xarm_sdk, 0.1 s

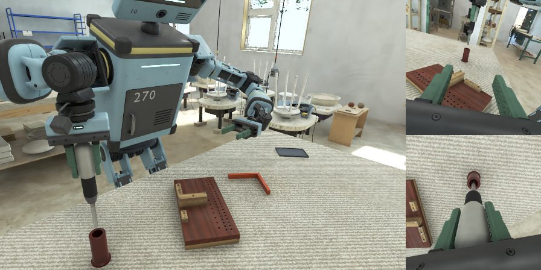R 402 -397 1025, 1 0 -100, -40 -91 -1, 34. L 384 139 970, 0 -100 -4, -100 0 0, 60. Base. Camera 907 -564 1303, -64 67 -37, 71 70 4
right.set_servo_cartesian([402.1, -397.2, 1025.3, -179.6, -0.4, -23.8])
right.set_gripper_position(267)
left.set_servo_cartesian([384.3, 138.7, 969.5, 173.7, -87.9, -83.6])
left.set_gripper_position(462)
base.move(0.0, 0.0, 0.0)

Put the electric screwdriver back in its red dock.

right.set_servo_cartesian([400.7, -396.9, 1008.3, -179.6, -0.4, -23.8])
right.set_gripper_position(5)
left.set_servo_cartesian([384.2, 138.7, 969.5, 173.0, -87.8, -82.9])
